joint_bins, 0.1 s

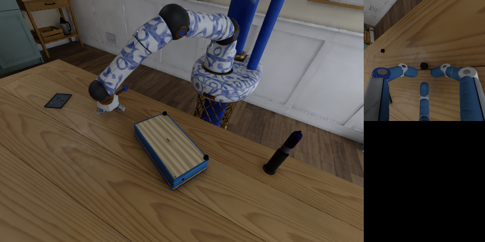R joints 12 72 -24 70 -17 57 -57, 454 -361 33, -46 -45 -76, 54 54 -65, 29, tips 0 -23 132, 20 11 133, -19 11 132. Torso joints 564. Base. Camera 890 211 577, -67 -30 -68, -48 87 9

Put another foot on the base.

129 128 128 129 128 126 128 52 128 128 128 128 128 128 128 128 128 128 128 128 128
